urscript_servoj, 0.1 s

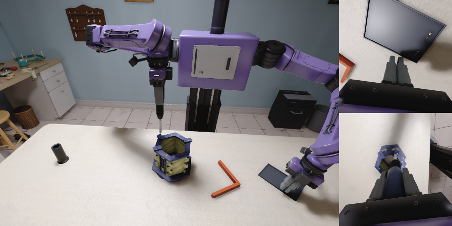R joints 118 65 81 129 72 115 112, 373 -204 332, -1 2 -100, -100 -7 0, 34. L joints 64 67 90 99 -72 -71 18, 467 301 41, 1 -24 -97, 51 84 -20, 6. Torso joints 781. Base. Camera 889 -95 620, -82 -12 -56, -15 99 1
servoj([2.0525, 1.1329, 1.4111, 2.2568, 1.2501, 2.0093, 1.9544]) # right
rq_move(163) # right
servoj([1.1152, 1.1747, 1.5702, 1.7266, -1.2575, -1.2330, 0.3135]) # left
rq_move(239) # left
set_torso([0.781])
set_base([0.000, 0.000, 0.0000])

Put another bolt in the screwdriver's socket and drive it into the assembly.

servoj([2.0577, 1.1336, 1.4130, 2.2560, 1.2521, 2.0160, 1.9505]) # right
rq_move(188) # right
servoj([1.1127, 1.2196, 1.5493, 1.7672, -1.4478, -1.1991, 0.1997]) # left
rq_move(233) # left
set_torso([0.780])
set_base([0.000, 0.000, -0.0002])
